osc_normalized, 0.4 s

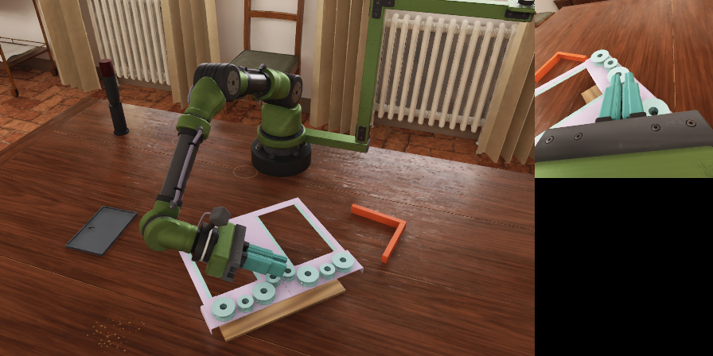R 488 166 873, -27 90 -34, 96 28 0, 6. Camera 1028 359 1478, -76 -30 -58, -35 93 -1

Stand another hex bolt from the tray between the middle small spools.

[-0.005, 0.003, -0.010, 0.004, 0.006, 0.007, 0.91]
